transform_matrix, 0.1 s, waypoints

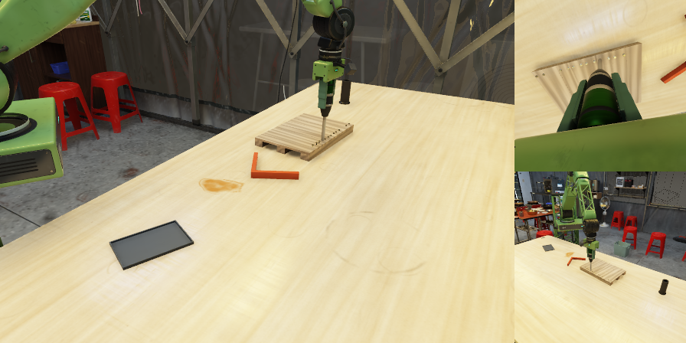R 921 4 142, -1 0 -100, -88 -47 0, 37. Base. Camera 241 -951 506, 38 81 -45, 90 -43 0
matrix: 0.474 -0.880 -0.007 0.921 -0.880 -0.474 0.004 0.004 -0.007 0.004 -1.000 0.142; gripper: 0.037
base: 0.000 0.000 0.000

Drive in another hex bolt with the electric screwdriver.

matrix: 0.472 -0.882 -0.008 0.921 -0.882 -0.472 0.000 0.004 -0.003 0.007 -1.000 0.138; gripper: 0.000
